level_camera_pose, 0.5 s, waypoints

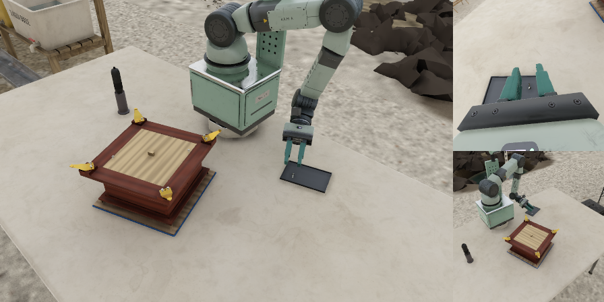R 211 760 857, -25 46 -85, -96 1 28, 30. Camera 1583, 0 64 77, 100 0 0
R553690464475546415404501528030

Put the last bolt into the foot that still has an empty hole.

R555697464480547414403500523030
